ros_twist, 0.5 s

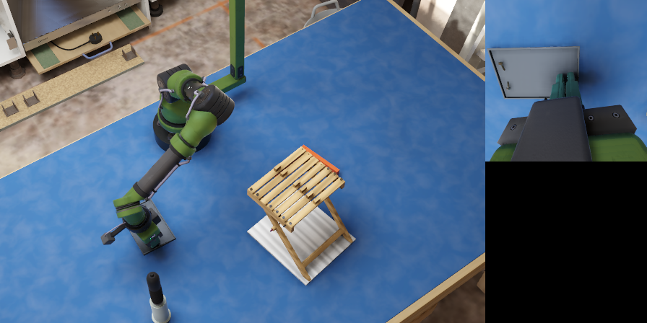R 274 -261 18, -2 20 -98, 99 11 0, 7. Camera 1139 -574 1605, -48 33 -81, 57 82 0

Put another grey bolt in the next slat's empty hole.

twist: {linear: {x: 0.000, y: 0.000, z: 0.000}, angular: {x: 0.00, y: 0.00, z: 0.02}}
gripper: {position: 0.000}
